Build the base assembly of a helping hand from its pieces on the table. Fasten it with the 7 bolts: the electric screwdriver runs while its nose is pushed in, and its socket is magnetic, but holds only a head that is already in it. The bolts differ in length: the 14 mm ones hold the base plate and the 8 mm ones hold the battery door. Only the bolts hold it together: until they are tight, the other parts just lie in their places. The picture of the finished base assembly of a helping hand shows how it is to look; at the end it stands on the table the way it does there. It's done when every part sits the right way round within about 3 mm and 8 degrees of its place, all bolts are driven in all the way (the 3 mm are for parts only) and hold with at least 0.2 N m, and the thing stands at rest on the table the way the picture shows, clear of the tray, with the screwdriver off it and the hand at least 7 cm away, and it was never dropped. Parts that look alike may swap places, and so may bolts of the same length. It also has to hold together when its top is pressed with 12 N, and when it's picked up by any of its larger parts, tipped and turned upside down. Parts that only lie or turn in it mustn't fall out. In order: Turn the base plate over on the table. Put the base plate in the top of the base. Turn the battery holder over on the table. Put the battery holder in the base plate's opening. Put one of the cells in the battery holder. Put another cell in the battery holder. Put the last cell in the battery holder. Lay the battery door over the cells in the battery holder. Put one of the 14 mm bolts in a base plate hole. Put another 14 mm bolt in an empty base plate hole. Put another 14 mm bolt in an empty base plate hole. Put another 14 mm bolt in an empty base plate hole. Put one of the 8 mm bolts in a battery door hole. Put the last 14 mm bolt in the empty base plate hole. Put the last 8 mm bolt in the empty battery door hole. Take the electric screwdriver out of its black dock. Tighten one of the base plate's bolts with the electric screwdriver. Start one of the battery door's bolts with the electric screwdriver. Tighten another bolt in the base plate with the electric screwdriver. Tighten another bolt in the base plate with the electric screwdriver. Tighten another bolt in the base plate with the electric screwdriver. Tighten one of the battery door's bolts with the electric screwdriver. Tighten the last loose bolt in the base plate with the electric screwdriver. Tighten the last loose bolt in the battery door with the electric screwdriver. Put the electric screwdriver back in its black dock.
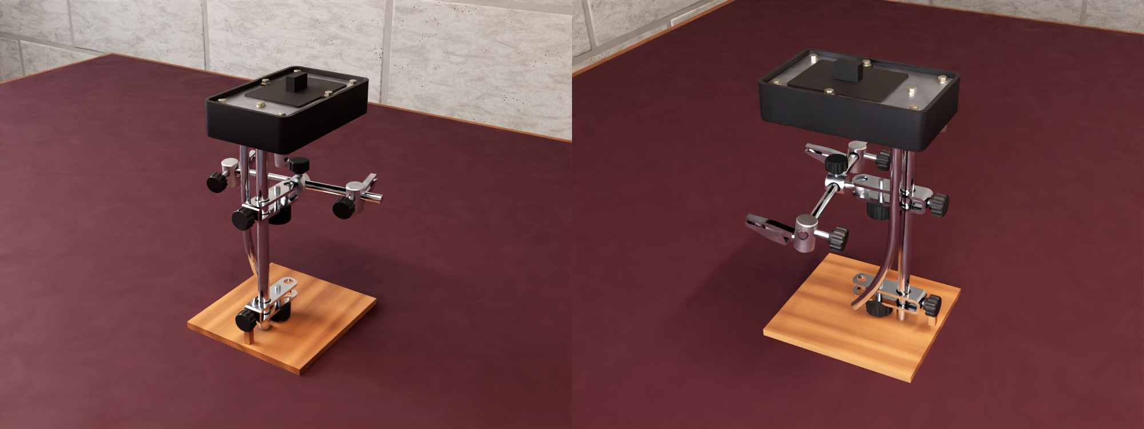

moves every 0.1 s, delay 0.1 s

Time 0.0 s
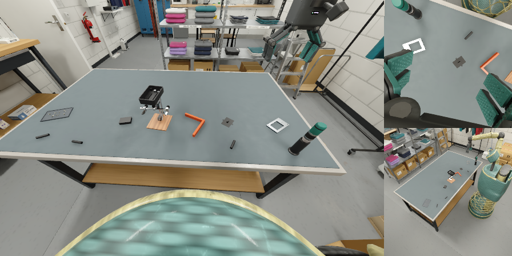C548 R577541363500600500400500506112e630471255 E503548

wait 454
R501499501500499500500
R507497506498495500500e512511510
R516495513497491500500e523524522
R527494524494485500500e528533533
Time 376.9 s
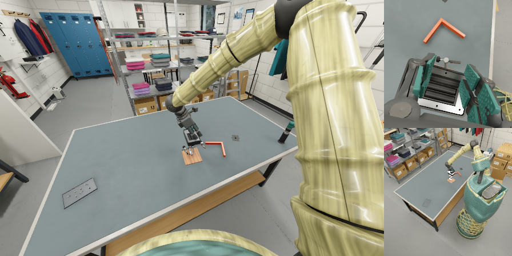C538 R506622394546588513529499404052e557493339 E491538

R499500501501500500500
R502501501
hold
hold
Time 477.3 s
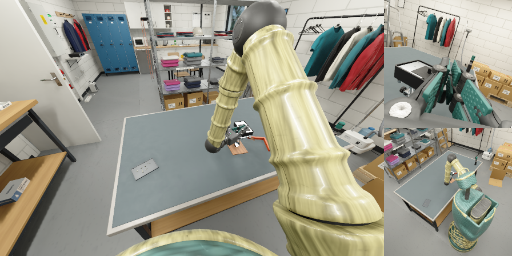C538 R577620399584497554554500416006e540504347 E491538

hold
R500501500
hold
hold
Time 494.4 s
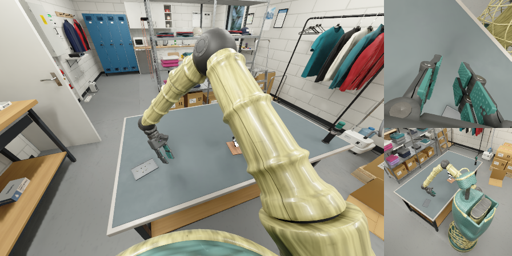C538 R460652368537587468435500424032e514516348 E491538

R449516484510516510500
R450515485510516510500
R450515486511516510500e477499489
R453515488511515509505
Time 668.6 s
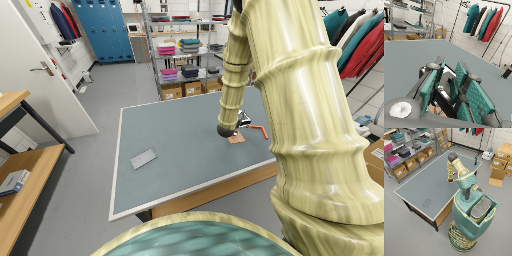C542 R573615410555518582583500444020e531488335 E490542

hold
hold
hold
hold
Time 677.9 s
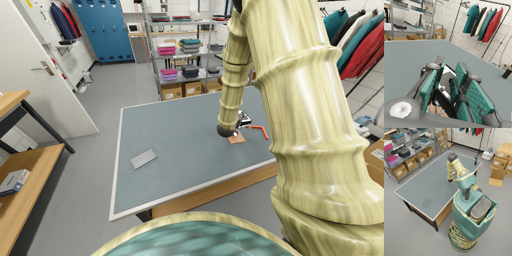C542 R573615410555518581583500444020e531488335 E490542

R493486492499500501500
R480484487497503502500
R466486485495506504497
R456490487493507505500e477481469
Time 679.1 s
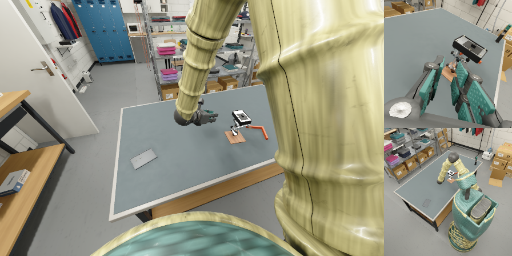C542 R526610395565548559567500426024e520475316 E490542

R454518487493508508500
R456519488494508509500e495514516
R454521488494508509500
R453522487494508508500e492518518
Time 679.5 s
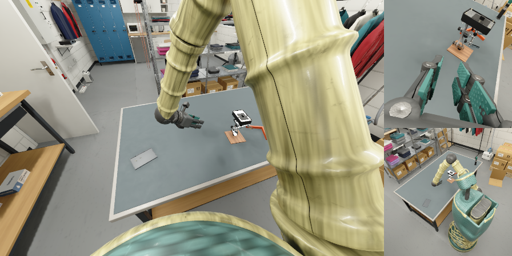C542 R506618389565561546557501418028e517480321 E490542

R453523486494508509500
R453523486495508509500
R453522486495507509504e489521517
R452522487495507510500
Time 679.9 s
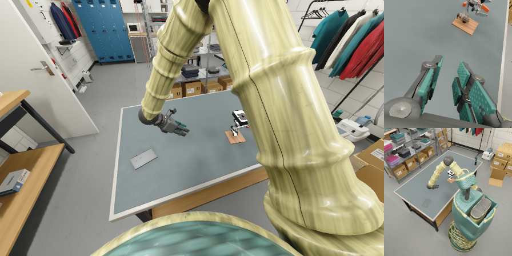C542 R486627383561572533547501412028e511489328 E490542

R454522489496508510500e490523517
R454523488496508510500
R454523486496508510500
R454523486497508510500e487524512
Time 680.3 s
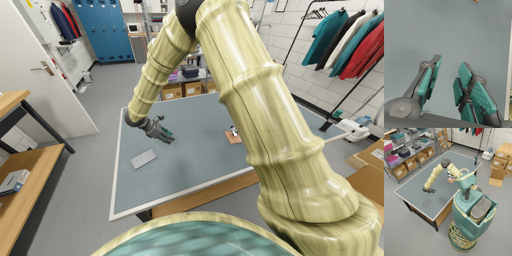C542 R465637378553582521537500407032e506499335 E490542

R453523487497507510500
R453522487497507510500e489526513
R452521485497508510500e497532521
R453520486498508510500e497532519
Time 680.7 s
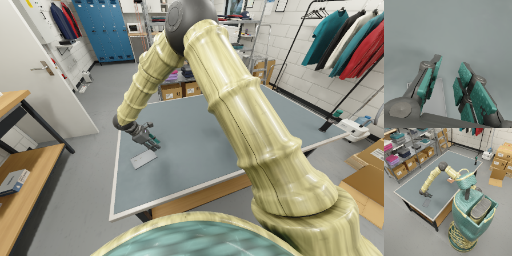C542 R444647372543589512526500403032e500509340 E490542

R455521488498508511504
R457521487499507510500e488526508
R462521488499506509500e496531514
R476521493499504506500e500529514
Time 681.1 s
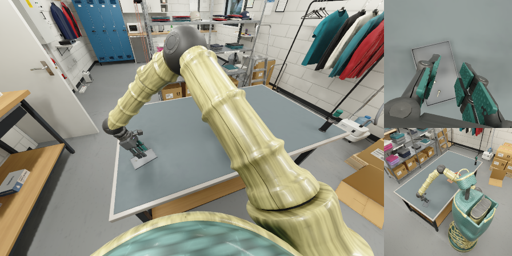C542 R424656366531595505514500401036e496522346 E490542

R491519499500502503500
R498511500
hold
R501501500500500501503
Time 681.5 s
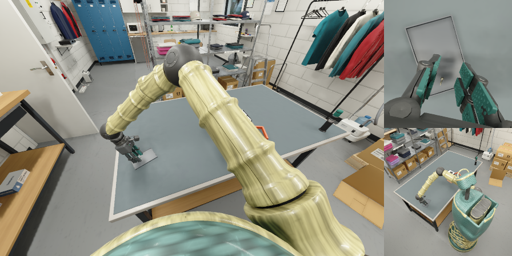C542 R418663364526596503510500401036e495531349 E490542

R501500501500500501503
R501500500500500500495
hold
R500500500
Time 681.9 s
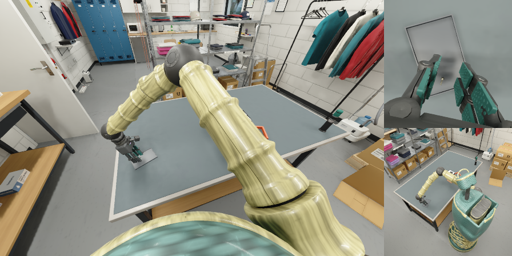C542 R418663364526597503510501401034e495531349 E490542

hold
hold
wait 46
R500500500500500500477
R500504500
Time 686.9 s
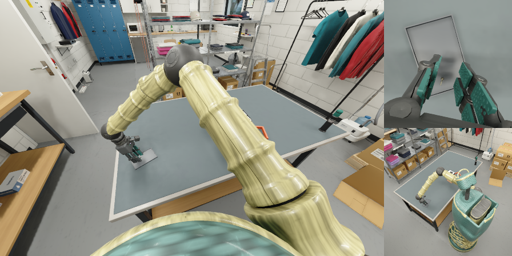C542 R418663364526597503510500401034e495531349 E490542

R500509501500501500500
R500511501
R500509501500501500500
R500507501
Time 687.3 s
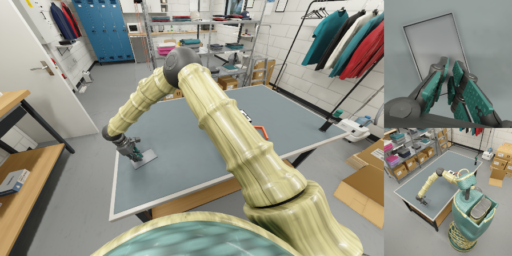C542 R418667365526597503509500400011e494533350 E490542

R499506500
hold
hold
hold
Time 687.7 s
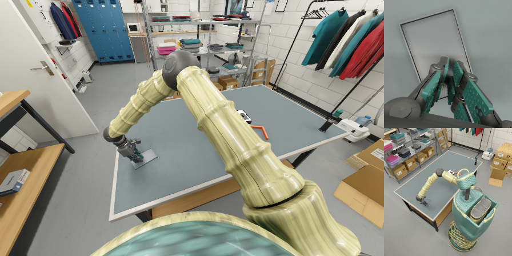C542 R418669365526597503509500400011e493535350 E490542

hold
Re484485485
hold
hold
R501501501
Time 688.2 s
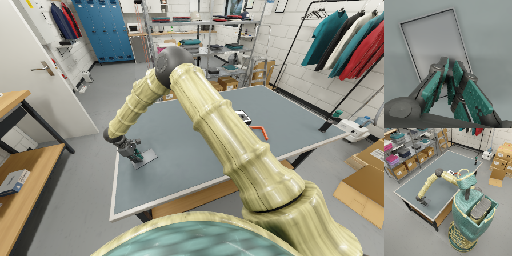C542 R418669365526597503509500400011e490531347 E490542

hold
hold
hold
hold
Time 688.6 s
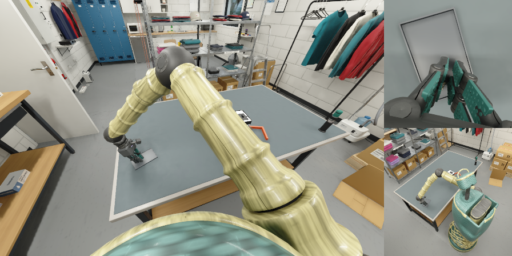C542 R418669365526597503509500400011e489532347 E490542

hold
hold
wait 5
R500500500500500500494
R500500500500500500494
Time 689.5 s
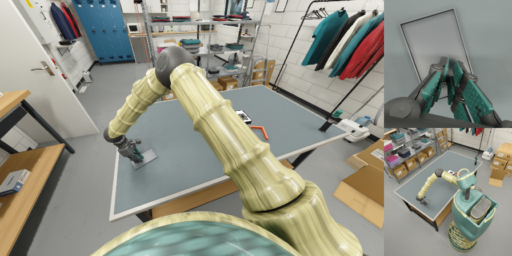C542 R418669365526597503509500400011e489531346 E490542

hold
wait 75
R501497499
R501489499e511499506
R505478499500503499500e518496508
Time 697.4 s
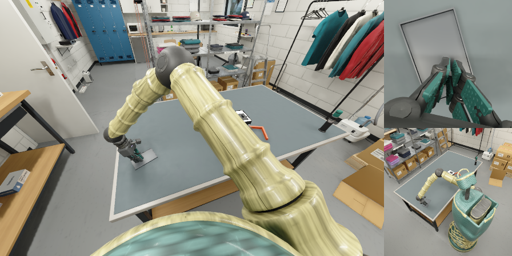C542 R418669365526597503509500400006e489531346 E490542

R516470499499510496500
R526466498499517494500
R533465498499521492500e519474498
R537465500498524491500
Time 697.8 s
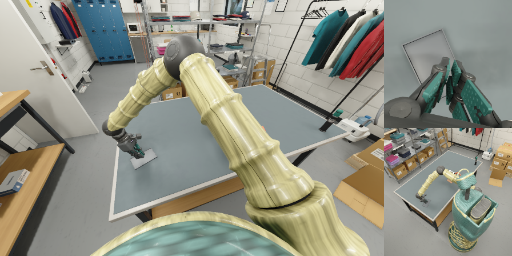C542 R426654364532595497491500400006e500521347 E490542

R537467502497525490500
R536467503496525490500e524483501
R535466502496526491500
R535466501495526491500
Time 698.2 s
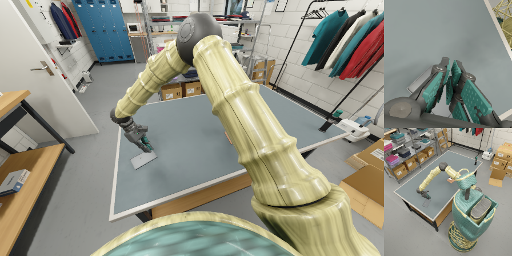C542 R440642365539590482459500409006e507514347 E490542

R535465502494525492500e531487503
R534465504493526492500
R534467505492526493500
R534468507491526494500
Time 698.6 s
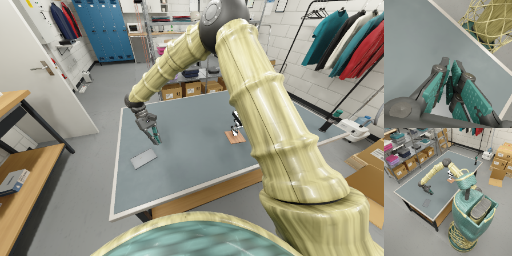C542 R455627365538584460428500431006e521507347 E490542

R535468509491525495500
R536470511491525495500e544493504
R536473511490525496500
R537476513490525497500
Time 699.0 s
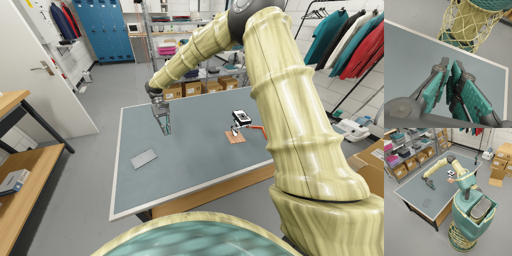C542 R471613369524575438407500463006e539503349 E490542

R538479514490525498500
R538481514490525499500
R537483516490525500500e553503498
R538484518491525501500
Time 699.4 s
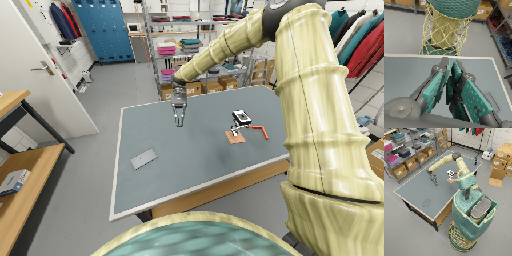C542 R489603376495563422400500506006e566502348 E490542

R539485518491525502500
R541486517491525503500
R541489518491525504500
R541492520491525504500
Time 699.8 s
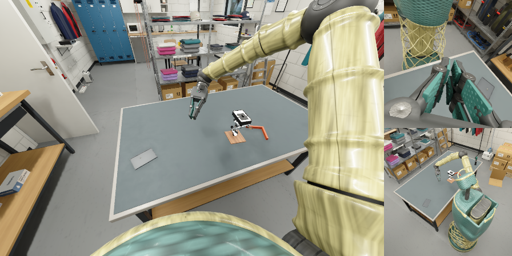C542 R507596384462551423410499543006e590503344 E490542

R541495523492525505500e555513486
R542497524493524506500
R545500523494524506500
R546504522494525507500
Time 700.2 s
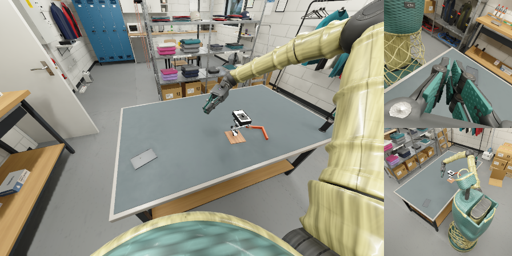C542 R523594393435540435429500571006e608508339 E490542

R545508522495525508500
R545511524496525508500
R546511525497525508500
R545511525497525509500
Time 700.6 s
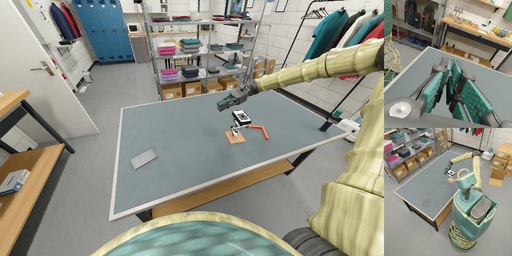C542 R543598403411527462461500592006e629517330 E490542

R545512523498525509500
R545513522500525509500
R545512521501525509500
R544513521501525509500
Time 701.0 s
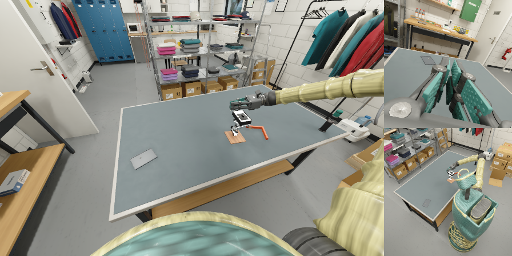C542 R564603414401513497497500600006e648529318 E490542

R542515521501524508500
R534518517502520506500
R518519509501511504500
R504517503501505501500
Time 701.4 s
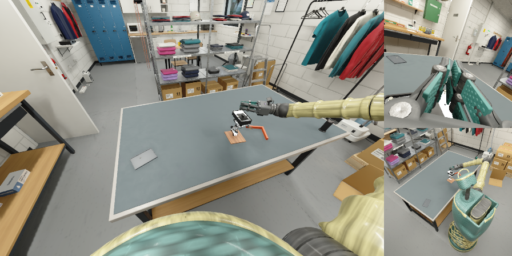C542 R582610422405501531531500595006e662544307 E490542

R497508500
hold
R497497499500500500500
hold
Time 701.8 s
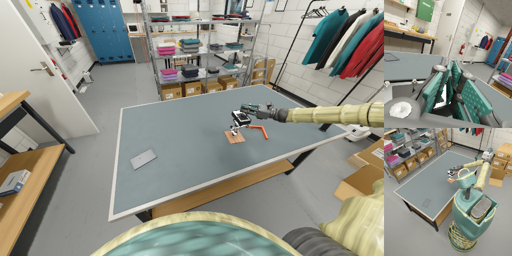C542 R582615423406499535535500594006e662547306 E490542

R498500500
hold
hold
hold
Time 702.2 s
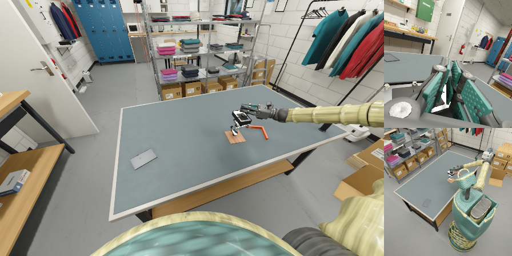C542 R583614423406499535535500594006e663547307 E490542

hold
hold
hold
hold
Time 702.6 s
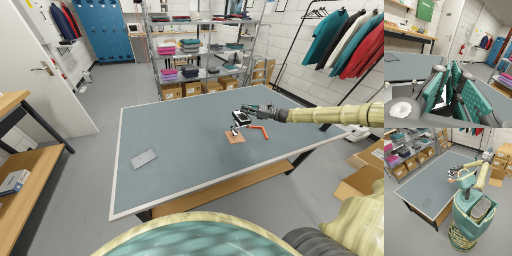C542 R583615423406499535535500594006e663547307 E490542

hold
hold
hold
hold
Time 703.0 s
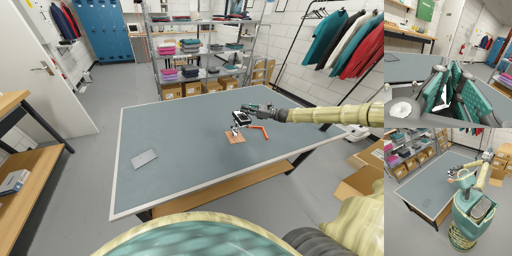C542 R584614423406499535535500594006e664547307 E490542

hold
hold
hold
hold
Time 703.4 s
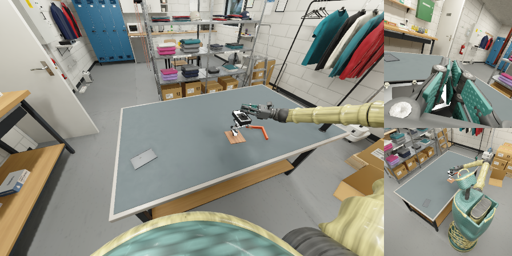C542 R584615423406499535535500594006e663547307 E490542

hold
hold
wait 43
R499500500
R498502502
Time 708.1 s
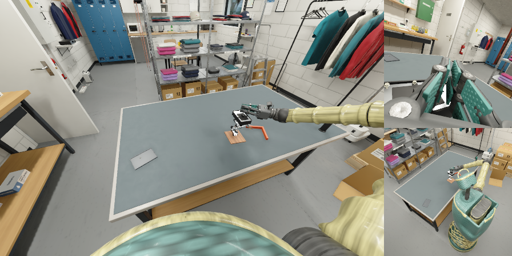C542 R583615423406499535535500594006e663547307 E490542

R497503503
R497504503
R498503502
R499501501
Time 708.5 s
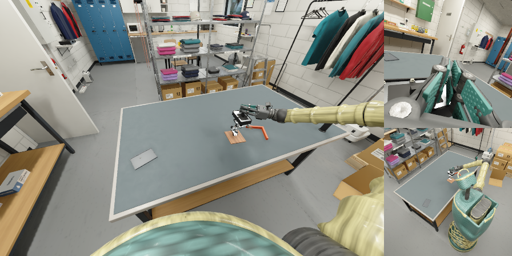C542 R583616424406499535535500594006e662548309 E490542

R499501500
hold
R499501500
hold
